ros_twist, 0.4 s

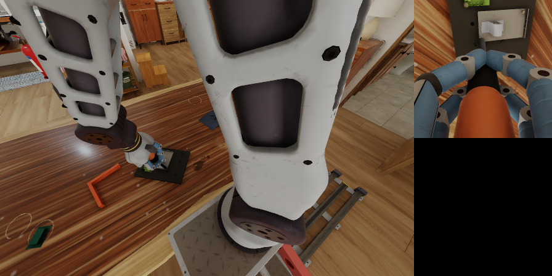R 616 157 906, 16 -20 -97, 70 -67 25, 0, tips 20 -3 146, 18 8 146, -18 6 146, -18 -6 146. Base. Head -34 50. Camera 287 147 1346, 53 -36 -77, -56 -83 0

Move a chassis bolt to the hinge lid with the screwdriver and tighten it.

twist: {linear: {x: 0.027, y: -0.033, z: 0.005}, angular: {x: 0.19, y: 0.20, z: 0.00}}
gripper: {position: 0.000}
thumb: {thumb_x: 0.000, thumb_y: 0.000, thumb_z: 0.000}
index: {index_x: 0.000, index_y: 0.000, index_z: 0.000}
middle: {middle_x: 0.000, middle_y: 0.000, middle_z: 0.000}
ring: {ring_x: 0.000, ring_y: 0.000, ring_z: 0.000}
cmd_vel: {linear: {x: 0.000, y: 0.000}, angular: {z: 0.000}}
head: {pan: 0.00, tilt: 0.00}
